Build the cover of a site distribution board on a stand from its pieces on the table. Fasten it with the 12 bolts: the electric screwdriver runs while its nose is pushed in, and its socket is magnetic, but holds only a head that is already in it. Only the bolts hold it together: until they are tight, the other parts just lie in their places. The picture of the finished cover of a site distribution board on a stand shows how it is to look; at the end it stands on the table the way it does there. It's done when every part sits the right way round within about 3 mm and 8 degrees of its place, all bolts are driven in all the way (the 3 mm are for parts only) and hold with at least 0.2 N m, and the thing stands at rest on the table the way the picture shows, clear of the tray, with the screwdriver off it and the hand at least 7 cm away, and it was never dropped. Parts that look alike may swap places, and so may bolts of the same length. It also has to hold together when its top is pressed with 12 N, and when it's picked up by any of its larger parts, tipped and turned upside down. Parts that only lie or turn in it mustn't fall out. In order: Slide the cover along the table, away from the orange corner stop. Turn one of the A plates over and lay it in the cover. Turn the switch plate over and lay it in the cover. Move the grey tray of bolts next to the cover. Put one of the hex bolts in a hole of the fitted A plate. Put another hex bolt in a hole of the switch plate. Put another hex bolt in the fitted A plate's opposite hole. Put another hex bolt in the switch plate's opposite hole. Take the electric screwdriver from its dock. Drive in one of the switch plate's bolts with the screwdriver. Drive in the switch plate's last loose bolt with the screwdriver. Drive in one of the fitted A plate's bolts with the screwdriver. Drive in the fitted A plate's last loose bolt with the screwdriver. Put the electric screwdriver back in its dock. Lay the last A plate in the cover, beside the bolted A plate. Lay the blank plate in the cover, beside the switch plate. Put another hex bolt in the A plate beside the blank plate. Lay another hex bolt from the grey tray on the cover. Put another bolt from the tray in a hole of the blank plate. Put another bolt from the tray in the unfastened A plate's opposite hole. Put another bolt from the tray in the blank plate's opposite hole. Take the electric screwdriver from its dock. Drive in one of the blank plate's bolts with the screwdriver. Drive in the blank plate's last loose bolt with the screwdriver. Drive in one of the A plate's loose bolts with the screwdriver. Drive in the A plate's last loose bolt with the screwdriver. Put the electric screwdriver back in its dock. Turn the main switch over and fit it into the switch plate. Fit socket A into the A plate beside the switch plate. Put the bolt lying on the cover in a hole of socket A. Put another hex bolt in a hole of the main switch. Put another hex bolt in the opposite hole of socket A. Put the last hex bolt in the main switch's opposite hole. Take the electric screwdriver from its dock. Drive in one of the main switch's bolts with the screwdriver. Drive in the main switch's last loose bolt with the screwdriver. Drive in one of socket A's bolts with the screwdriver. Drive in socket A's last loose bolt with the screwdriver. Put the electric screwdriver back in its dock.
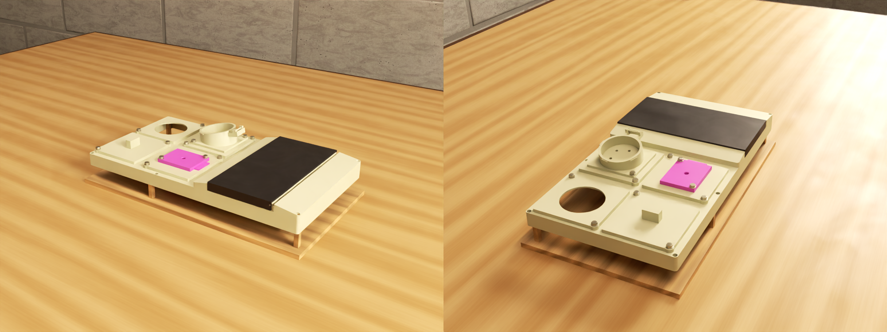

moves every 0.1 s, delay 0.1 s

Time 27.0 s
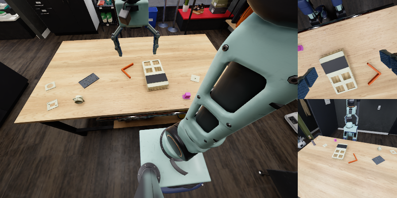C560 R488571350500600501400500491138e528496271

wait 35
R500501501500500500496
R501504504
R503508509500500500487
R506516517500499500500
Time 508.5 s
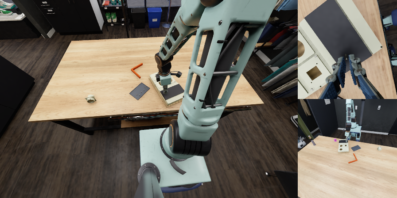C560 R530647352521598501509499400015e533505304

R498500501504500463500
R498499502505499462504
R498499501504499462500
R497500500504500462500
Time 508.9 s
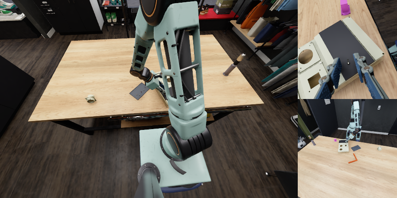C560 R530646352568573506509500400031e510514314

R497500500504500463500
R498500500503499466500e449563518
R498500499503499475500
R499500499502499484500
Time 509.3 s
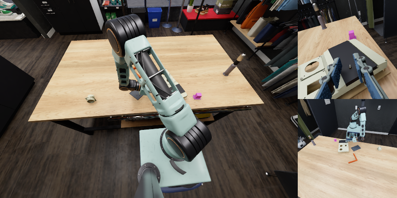C560 R529646352595530509509500400031e485539325

R500500499501500492504
R500501500500500497500
hold
hold
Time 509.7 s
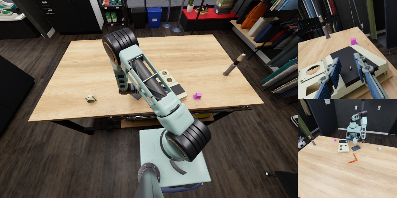C560 R529646352598520510510501400034e479549326

R500500499500500500497
hold
R500500500
hold
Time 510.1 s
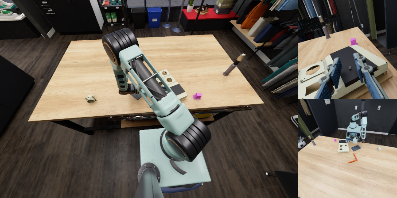C560 R529646352598519510510501400032e479549326

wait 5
R500501500500500500490
R500502500
R499503499500501500480
R499504499
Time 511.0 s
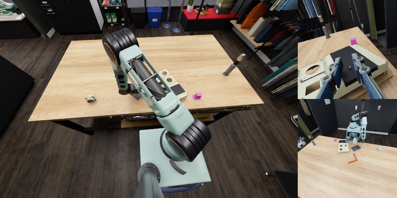C560 R529646352598519510510501400021e479549326

R500505500
R501504500
R501503500
R500503500
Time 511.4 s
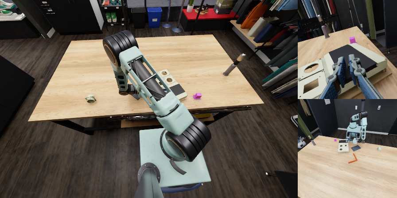C560 R529648352598519509509501400011e478551327

R500504500
R500504499
R500503500
R499503500
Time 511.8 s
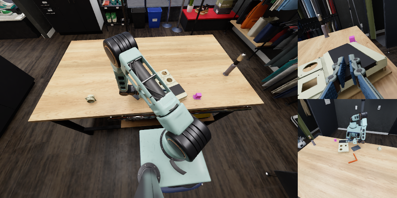C560 R529650352598519509509501400011e478552327

R500500500
hold
hold
hold
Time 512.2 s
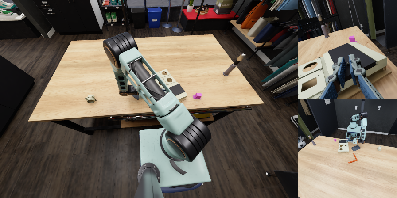C560 R529650352598519509509501400011e478552327

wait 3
R499500501
R498499501
R498499501
hold
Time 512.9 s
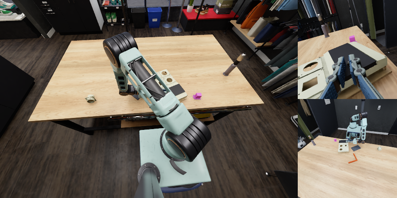C560 R529649352598519509509501400011e478552327

hold
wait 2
R500500500500500501489
hold
hold
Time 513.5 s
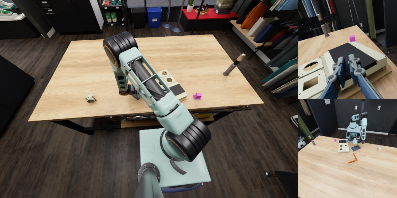C560 R528649352598520509509501400007e478552327

hold
hold
hold
hold
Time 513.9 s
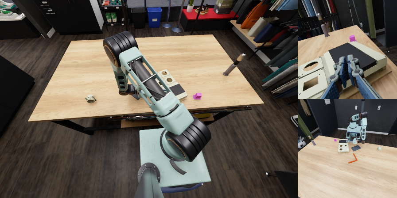C560 R528649352598520509509501400005e478551327

hold
hold
hold
hold
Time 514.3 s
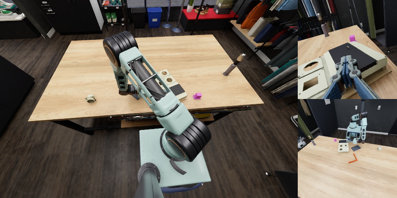C560 R528649352598520509509501400000e478551327

hold
hold
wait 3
R500500500500500500514
R500500500500500500513
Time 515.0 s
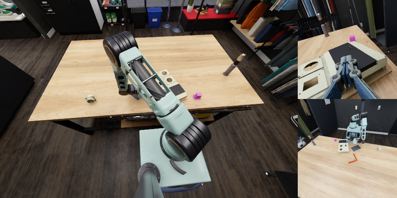C560 R528649352598520509509501400000e478551327

hold
hold
R500498500
R499495500
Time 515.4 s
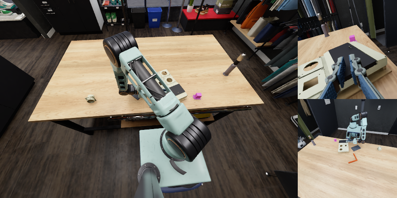C560 R528649352598520509509501400013e478551327

R499492500500500500513
R500490499
R501490500500500500523
R500493500
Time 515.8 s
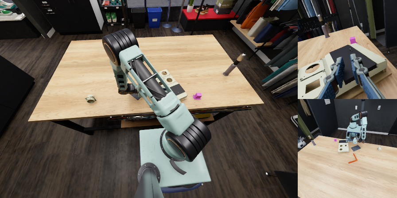C560 R528646352597520509509501400026e479549326

R500495500
hold
hold
hold
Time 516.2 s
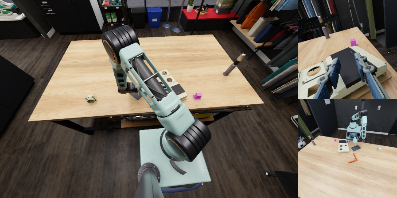C560 R528644352597521509509501400037e479546325

hold
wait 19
R500498500
R500496500500500500497
R501495500
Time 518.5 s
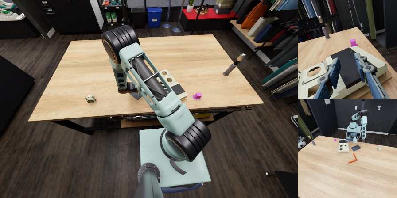C560 R528643352597520509509501400037e479546325

R501497500500500499496
R501503500
R500509499
R500509499
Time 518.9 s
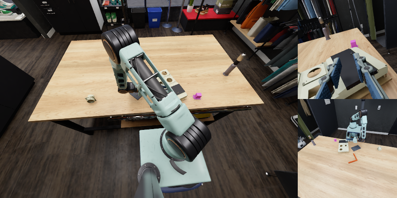C560 R529643352598520509509501400033e479546325

R500507500
hold
R500502500
hold
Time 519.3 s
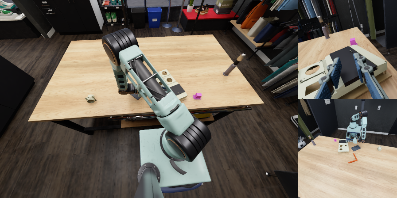C560 R529646352598519509509501400033e479549326

hold
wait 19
R500498500500501500500
R499496501500502501500
R495495501500505505500
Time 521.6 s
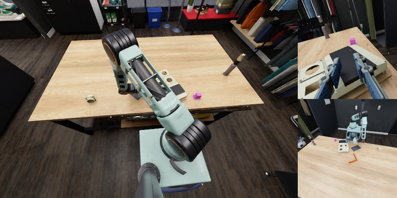C560 R529646352598520508508501400033e479549326

R490495501500510510500
R485494503501517515500
R481494503502522519500
R478493503504525522500
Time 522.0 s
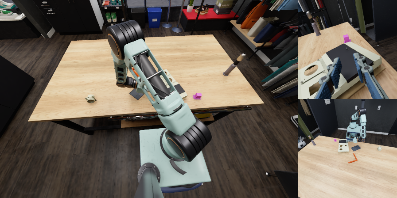C560 R526644352595530498497501400033e485542327

R476493503507526523500
R475496504509526522500
R476499504510526521500
R476501505512526520500
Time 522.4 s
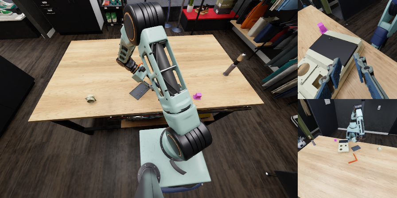C560 R514641354570563467456502410033e499533329

R475501505514526519500
R474501505516526517500
R475502505518526515500
R475506505519526513500
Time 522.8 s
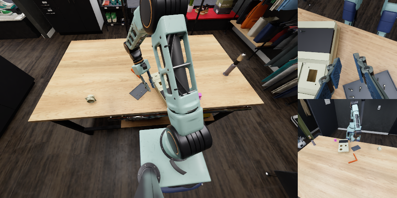C560 R502642356535586462425502434033e510523325

R476511506520525512500
R476518507521524510500
R478523507520524508500
R482525505516519505500
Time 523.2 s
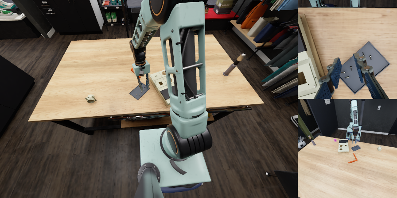C560 R491646359508598483405502468033e514515316

R487524504512513503500
R493518502507506502500
R497511501503502501500
hold
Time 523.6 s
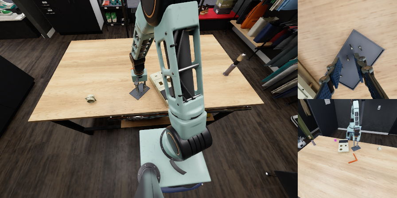C560 R486656361500600500401500489033e510515315

hold
R500500499
hold
hold
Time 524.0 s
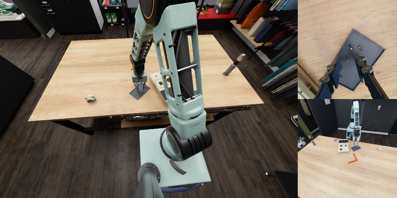C560 R485657361500600501401500489033e510515315

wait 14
R500501500500502500493
R500502501500505500500
R500502501500508500485
R500503500500510500500
